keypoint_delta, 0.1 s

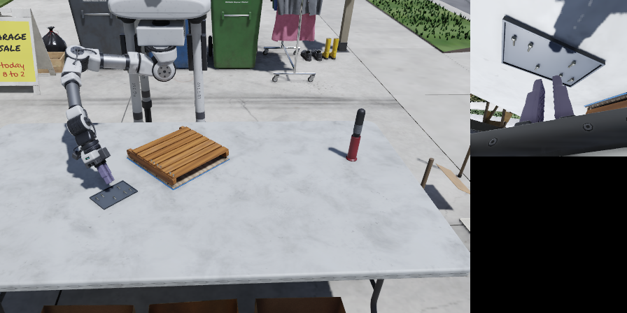R -444 908 1227, 46 83 -33, 15 29 94, 13. Base. Camera 1727, 1 54 84, 100 -2 0

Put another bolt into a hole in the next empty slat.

R489510492484503493504494488 B500500500
